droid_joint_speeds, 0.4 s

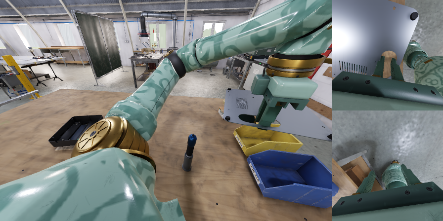R joints 99 75 -78 118 138 -124 -53, 424 -358 225, 0 0 -100, -64 -77 0, 72. L joints 124 47 -78 111 162 -135 -107, 436 200 378, 9 -3 -100, -72 -69 -4, 19. Torso joints 262. Base. Head 69 33. Camera 131 83 556, 30 78 -55, 93 -36 0

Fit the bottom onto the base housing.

[0.00, 0.00, 0.00, 0.00, 0.00, 0.00, 0.00, 0.35, -0.17, -0.28, 0.13, 0.40, -0.17, 0.10, -0.13, 0.64, 0.000, 0.000, 0.000, 0.000, 0.00, 0.00]
